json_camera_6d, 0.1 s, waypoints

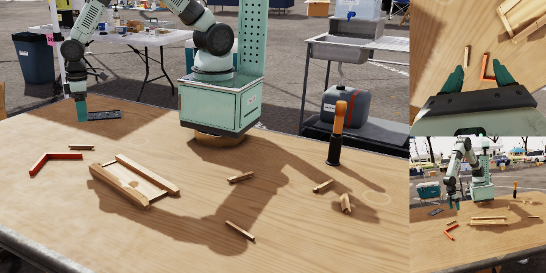R -418 -76 1329, 1 92 40, 27 38 -88, 67. Camera 616, 0 -92 -40
{"arm": {"position": [-0.418, -0.076, 1.329], "rotation": [0.962, -0.114, 0.246, 0.272, 0.385, -0.882], "gripper": 0.067}}

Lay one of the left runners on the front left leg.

{"arm": {"position": [-0.441, -0.037, 1.390], "rotation": [0.999, 0.013, -0.042, -0.044, 0.400, -0.915], "gripper": 0.067}}
